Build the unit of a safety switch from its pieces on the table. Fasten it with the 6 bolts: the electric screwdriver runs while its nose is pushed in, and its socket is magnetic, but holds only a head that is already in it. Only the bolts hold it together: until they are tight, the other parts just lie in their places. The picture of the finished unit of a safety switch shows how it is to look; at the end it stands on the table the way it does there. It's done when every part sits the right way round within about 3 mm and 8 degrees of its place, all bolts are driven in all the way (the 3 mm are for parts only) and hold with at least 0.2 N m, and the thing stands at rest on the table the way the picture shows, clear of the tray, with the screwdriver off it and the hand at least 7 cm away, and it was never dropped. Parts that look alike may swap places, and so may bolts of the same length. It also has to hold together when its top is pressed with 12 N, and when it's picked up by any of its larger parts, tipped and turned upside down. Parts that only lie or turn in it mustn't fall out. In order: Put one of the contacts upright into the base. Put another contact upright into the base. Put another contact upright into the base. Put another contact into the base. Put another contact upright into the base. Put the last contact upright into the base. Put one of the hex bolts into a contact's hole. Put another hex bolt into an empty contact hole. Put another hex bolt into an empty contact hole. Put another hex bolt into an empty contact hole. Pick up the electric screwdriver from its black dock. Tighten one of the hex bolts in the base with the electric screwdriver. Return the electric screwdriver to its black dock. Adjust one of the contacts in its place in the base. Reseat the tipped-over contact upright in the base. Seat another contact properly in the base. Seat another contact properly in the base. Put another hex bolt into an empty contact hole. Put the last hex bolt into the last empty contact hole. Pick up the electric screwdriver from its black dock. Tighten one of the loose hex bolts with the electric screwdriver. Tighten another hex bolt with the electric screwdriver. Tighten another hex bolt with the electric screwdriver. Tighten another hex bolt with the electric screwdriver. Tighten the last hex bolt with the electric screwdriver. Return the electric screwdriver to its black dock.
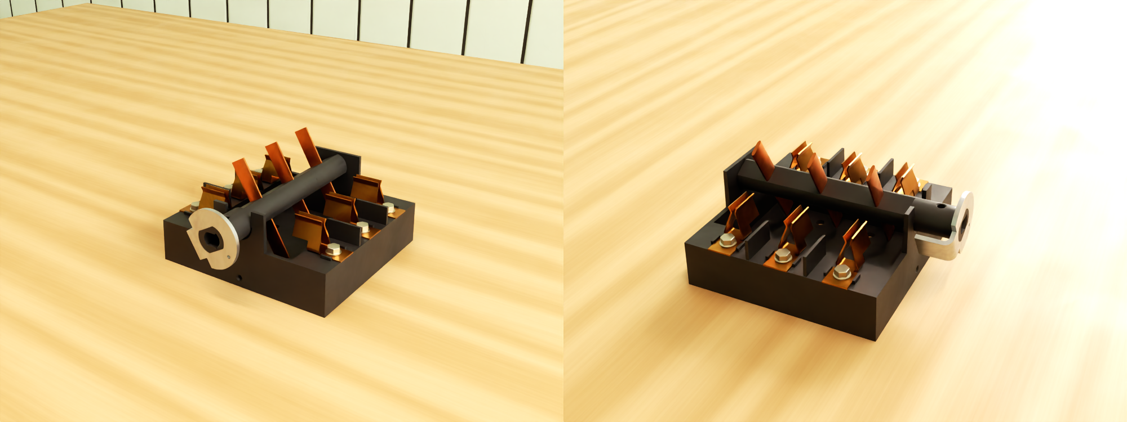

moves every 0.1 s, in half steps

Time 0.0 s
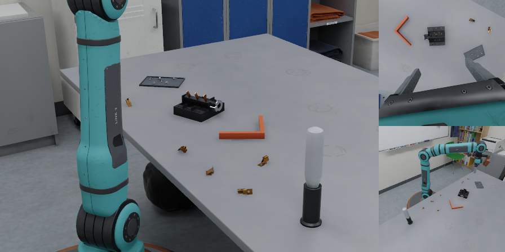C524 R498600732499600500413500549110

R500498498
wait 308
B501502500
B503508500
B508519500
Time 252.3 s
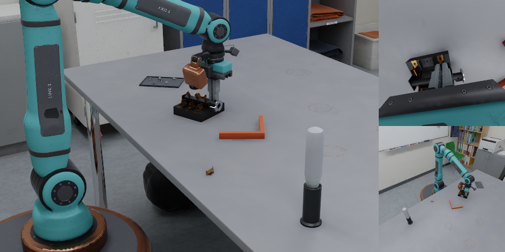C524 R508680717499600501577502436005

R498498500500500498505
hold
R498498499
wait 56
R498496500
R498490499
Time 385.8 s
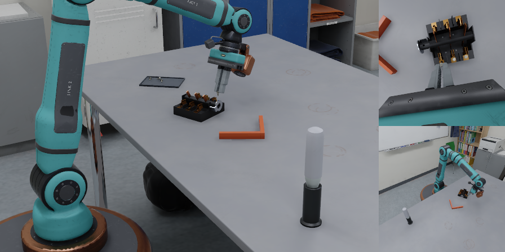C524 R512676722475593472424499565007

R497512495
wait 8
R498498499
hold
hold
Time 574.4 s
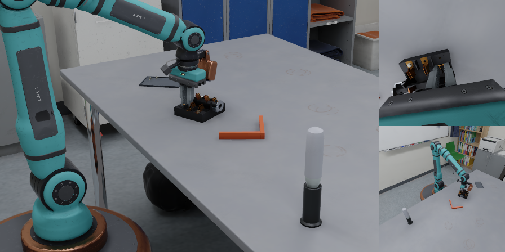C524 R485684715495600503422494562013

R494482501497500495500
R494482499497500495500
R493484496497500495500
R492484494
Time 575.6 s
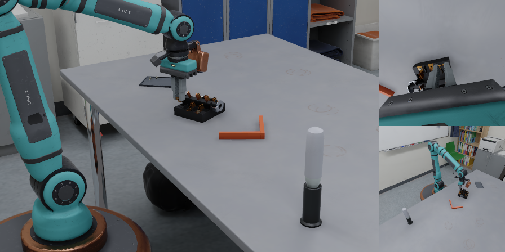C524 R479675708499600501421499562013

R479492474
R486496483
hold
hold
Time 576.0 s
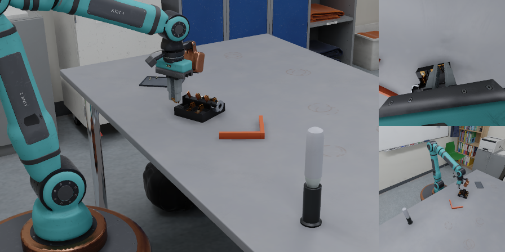C524 R477674705499600500421499562013

hold
R500498500
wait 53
R499498496501498498500
R500498492505494495500
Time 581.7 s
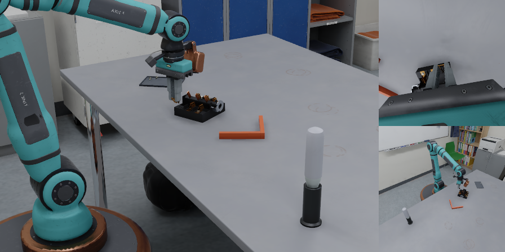C524 R477674705499600500421499562013

R501500485514486490500
R501500479523476484500
R503502468532466480500
R505506460541458475500
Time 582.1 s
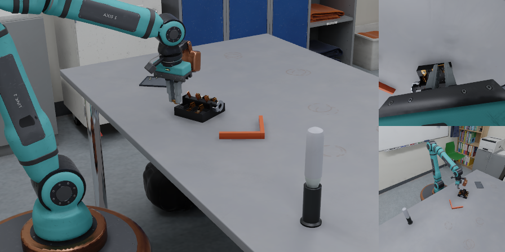C524 R477675702505599510416499554013

R506510457546454476500
R508512457547454480500
R506512457548454484500
R507514459549454488500
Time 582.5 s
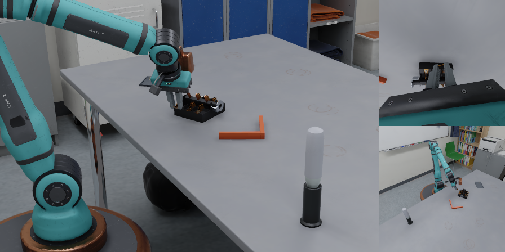C524 R478676695511592538404499529013

R508516459549454490500
R508520459550452494500
R507522459550454496500
R506526464546458501500
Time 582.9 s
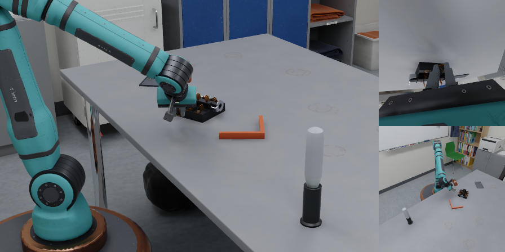C524 R480679688501576565400500502013

R503528470536468504500
R501528479524478504500
R499524488513486503500
R499518494
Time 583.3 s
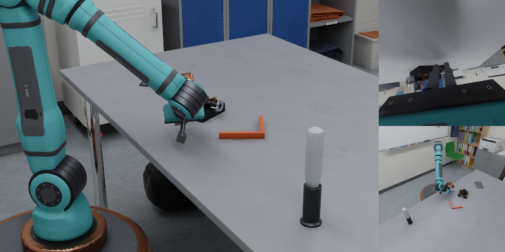C524 R481685683487560579401500484013

R498512499
hold
hold
hold
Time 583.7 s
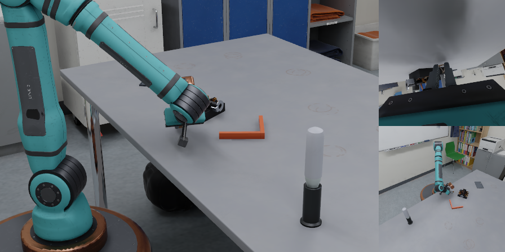C524 R481687683486560579402500483013

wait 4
R498500500
R496502501
R496504501
R496504501
R498504500
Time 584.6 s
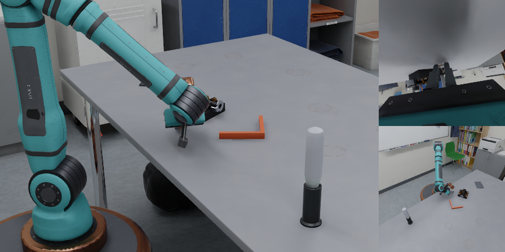C524 R481687683486560579401500483013

R500504500
R500504498
R500504498
R498498499
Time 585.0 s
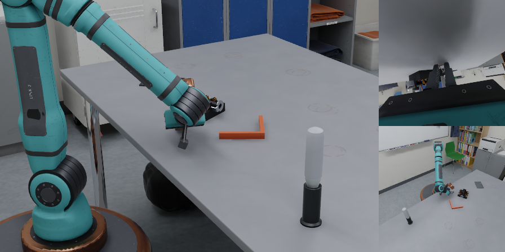C524 R481688683486560579402500483013

hold
hold
hold
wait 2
R498498500500500500514
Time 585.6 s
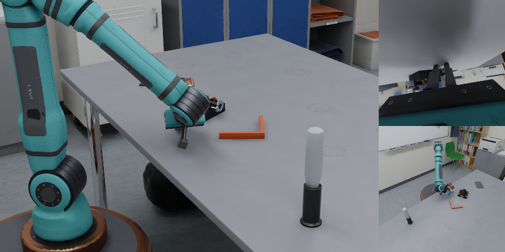C524 R481688683486560579402500483013

R498498499500500500510
hold
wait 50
R498496500
R500490498
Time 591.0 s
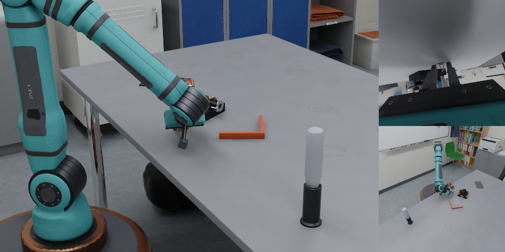C524 R481688683486560579402500483023

R499482494498500499500
R500472492491500498500
R500466492481500496503
R499468494466502494500
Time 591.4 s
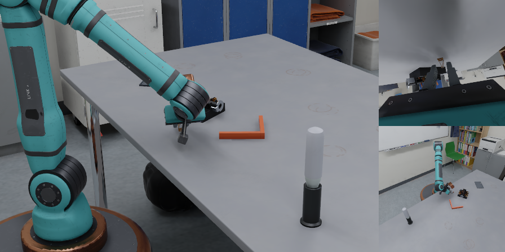C524 R481685682486564576402500483027

R498472499451502491493
R497482503439504488500
R498488507431504488496
R496496509429504487500
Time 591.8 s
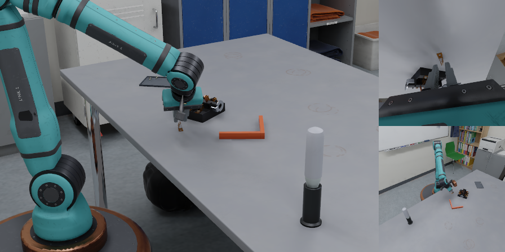C524 R481682683490582556401499484017

R497498511429502488500
R498498509435502487500
R500496508442502489500
R499496504457502492500
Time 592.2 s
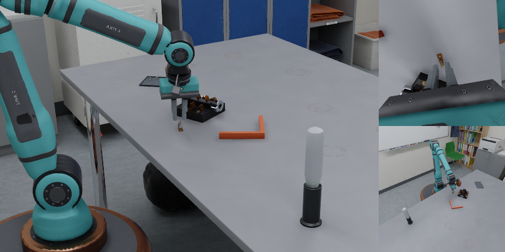C524 R480682685497599514401499485017

R499496502470502495503
R498498500
R498498500494500499496
hold
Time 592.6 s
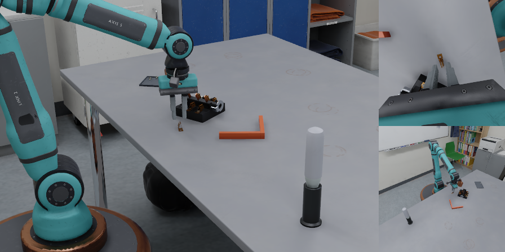C524 R480682685500600500401500486018

R500498500500500500500
hold
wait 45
R498500499
R498506499500498500500
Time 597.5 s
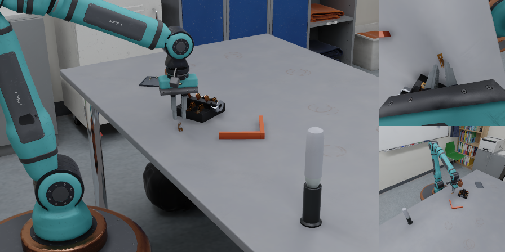C524 R480682685499600500401499486016

R498512500500496500500
R499520502500494500500
R499524502500494500500
R498520500
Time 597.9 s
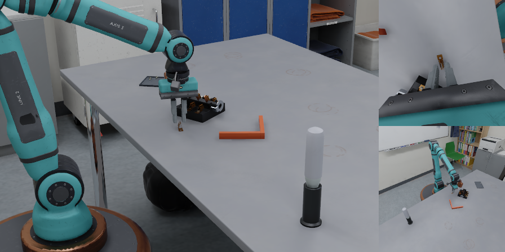C524 R480685686499600500401499483016

R498512500
hold
hold
R500498498502500500497
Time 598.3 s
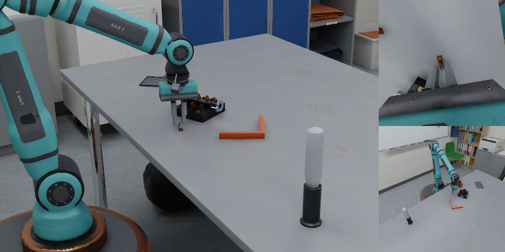C524 R480686686499600500402499483016

hold
R500498498500500500497
hold
R498498500500500498497
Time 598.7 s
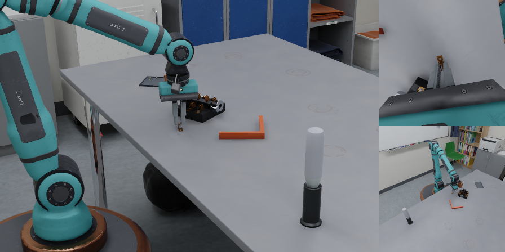C524 R480686686499600500402499483004

hold
R498498499500500500497
hold
hold
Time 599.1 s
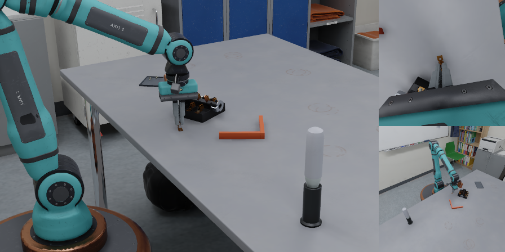C524 R480686686499600500402500483004

R500498498500500500507
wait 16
R498498500
R498492500
R499484502
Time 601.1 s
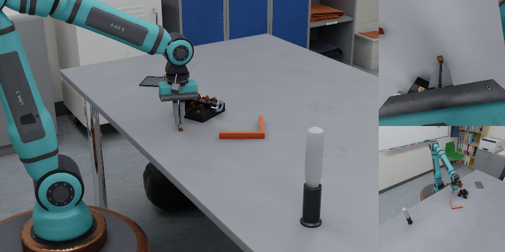C524 R480686686499600500402500483004

R498464509501508498500
R498446519501518496500
R499432531500534492500
R501430545502548489500
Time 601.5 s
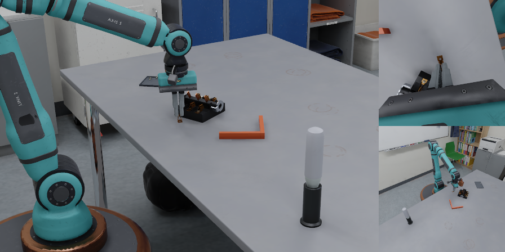C524 R480679689502600500400502492004

R502442557501560485500
R502460567498568484500
R501478570496572484500
R501488570496572484500
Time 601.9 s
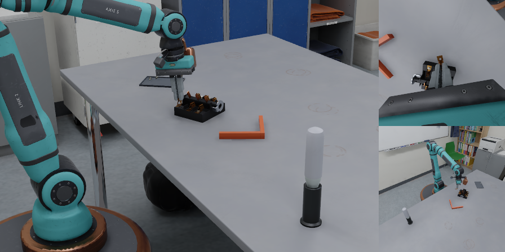C524 R480671699510599496405510529004

R503500563497564486500
R506512556495552489500
R509524545496534493500
R510532534497520497500
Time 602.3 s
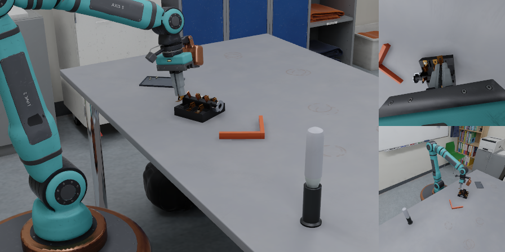C524 R481672709514598489419517556004

R510528522500508498500
R507522513
R504512507
hold
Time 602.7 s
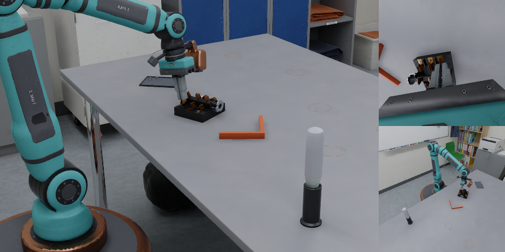C524 R483677713514598488423519561004

R500502500
hold
hold
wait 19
R500500500
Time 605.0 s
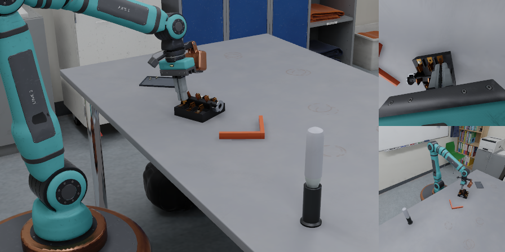C524 R483678713514598488423519561004

R500502502
R500504502
R500504502
R498504500502502500500
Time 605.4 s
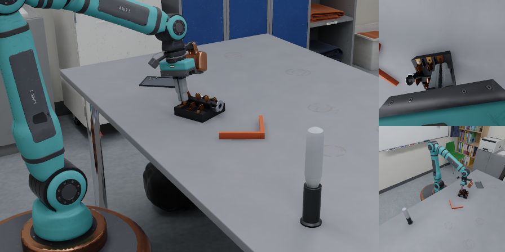C524 R483679714514598488423519561004

hold
R498502499
R498502499500500500500
R500504500
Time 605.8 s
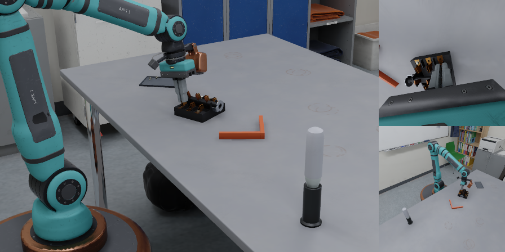C524 R483679714514598488423518561004

R500504500
R500498498
hold
hold
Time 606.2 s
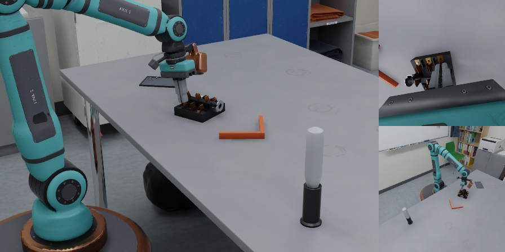C524 R483679713514598488423518561004

hold
R498498500
hold
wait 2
R498498500
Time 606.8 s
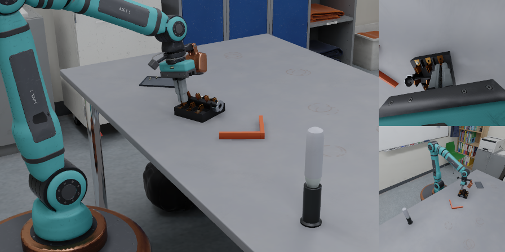C524 R483679714514598488423518561004

hold
R499498502502500501500
R499500502503500505500
R498500500509500510500
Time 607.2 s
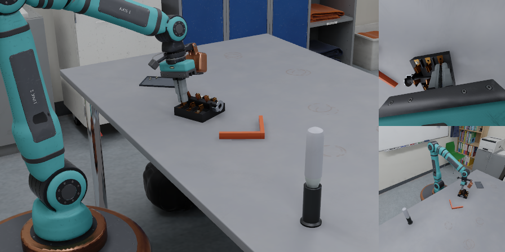C524 R483679714514598489423518561004

R498500500512500516500
R500502498514500517500
R501502498514500517500
R501502498512500514500
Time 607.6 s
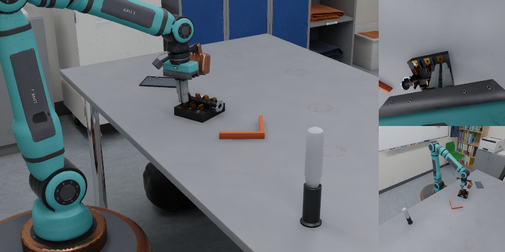C524 R483680714504600496422505562004

R502500500509500510500
hold
R500500500
hold
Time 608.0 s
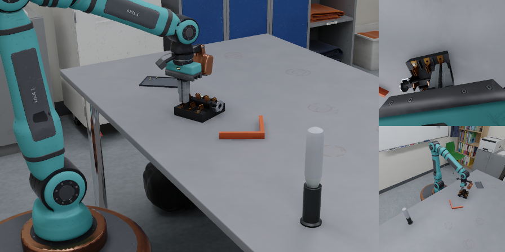C524 R484680714499600500422500562004

R498500499502500500500
hold
hold
hold
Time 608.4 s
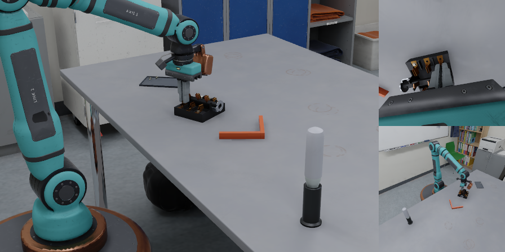C524 R484680714500600501422499562004

hold
hold
hold
hold
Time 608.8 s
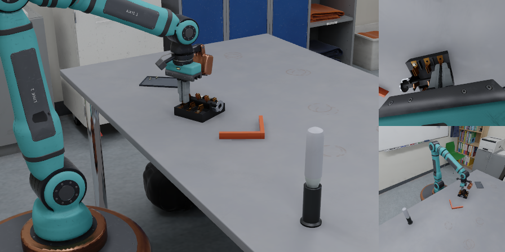C524 R484680714500600501422499562004

hold
hold
hold
hold
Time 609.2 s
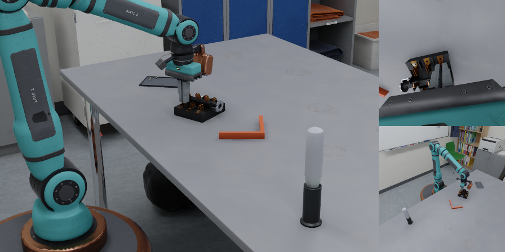C524 R484680714500600501422499562004

hold
hold
hold
hold
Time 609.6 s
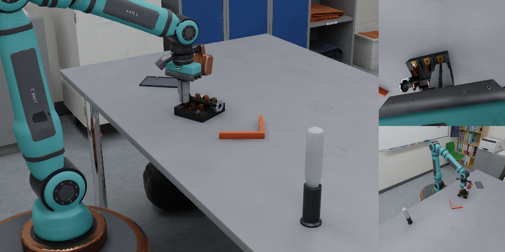C524 R484680714500600501422499562004

hold
hold
hold
hold
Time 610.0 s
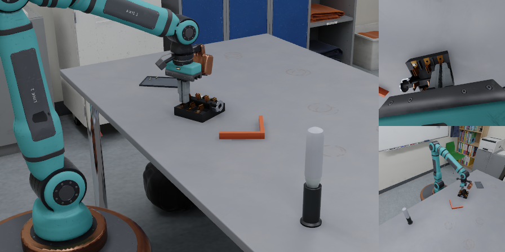C524 R484680714500600501422499562004

hold
hold
hold
hold
